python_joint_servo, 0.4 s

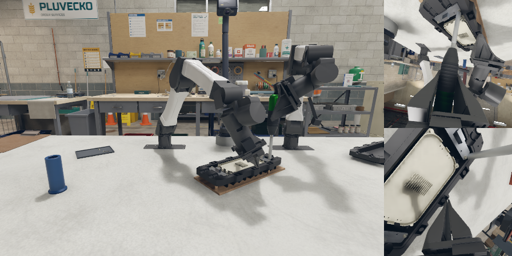R joints 34 37 76 46 67 36, 399 43 55, 5 51 -86, -5 86 51, 2. L joints 14 -1 100 71 33 -80, 316 113 190, -11 -84 -54, 99 -15 3, 35. Camera 1019 -143 312, -97 -3 -22, -3 100 0
right.servo_j([0.602, 0.647, 1.332, 0.798, 1.169, 0.636])
right.gripper.move(0.002)
left.servo_j([0.244, -0.019, 1.740, 1.248, 0.575, -1.403])
left.gripper.move(0.035)

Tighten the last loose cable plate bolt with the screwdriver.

left.gripper.move(0.025)
